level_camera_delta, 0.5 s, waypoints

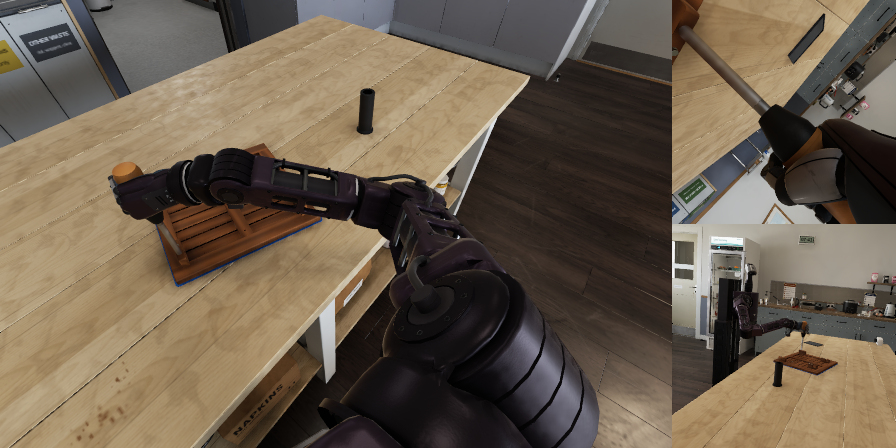R -333 357 380, -76 12 63, -61 19 -77, 0, tips 30 51 88, 16 29 67, 5 25 65, -7 22 62, -18 23 63. Base. Head -51 50. Camera 1299, 0 77 64, 100 0 0

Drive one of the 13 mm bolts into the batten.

R500505500500500499500t498510494i500507476m500514482r498513480l498512473 B500500500
